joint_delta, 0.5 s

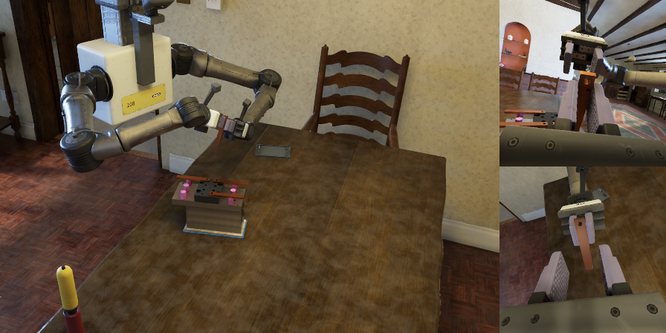R joints 82 38 -71 104 -53 60 -44, 478 -29 321, -22 83 -51, 97 23 -4, 41. L joints 68 47 -93 117 -114 -41 5, 458 44 275, 22 -83 51, -97 -23 4, 15. Torso joints 501. Base. Camera 1515 -1132 1046, -54 67 -51, 77 64 4

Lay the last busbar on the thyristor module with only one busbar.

R465496482512473474491511 L500500500500500500500491
